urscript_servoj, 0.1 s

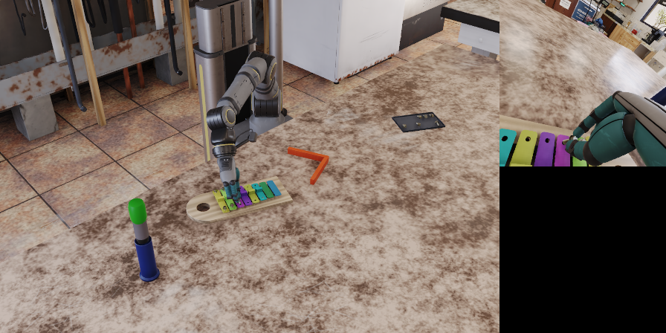R joints 44 31 -20 69 36 48 -22, 430 -444 44, 19 12 -97, 66 -75 3, 1, tips 13 29 104, 13 48 105, 5 37 61. Torso joints 261. Base. Camera 1349 -1155 967, -63 52 -58, 65 76 -3
servoj([0.7710, 0.5340, -0.3438, 1.2041, 0.6220, 0.8397, -0.3772])
rq_move(253)
set_thumb([0.013, 0.029, 0.104])
set_index([0.013, 0.048, 0.105])
set_middle([0.005, 0.037, 0.061])
set_torso([0.261])
set_base([0.000, 0.000, 0.0000])

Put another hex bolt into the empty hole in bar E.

servoj([0.7738, 0.5373, -0.3424, 1.2048, 0.6244, 0.8370, -0.3811])
rq_move(255)
set_thumb([0.013, 0.030, 0.104])
set_index([0.014, 0.047, 0.105])
